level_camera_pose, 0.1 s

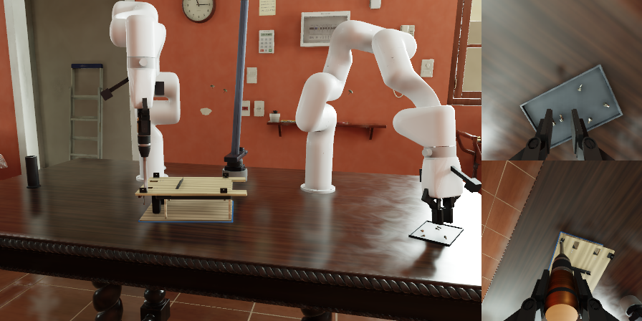R -262 115 1072, -1 100 -1, -31 0 95, 34. L 530 335 993, 6 99 -16, -93 0 -37, 26. Camera 386, 0 19 98, 100 -1 0
R434529518499600499469500595034 L632584498506599484407500463026

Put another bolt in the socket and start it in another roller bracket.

R434529518499600499469500595024
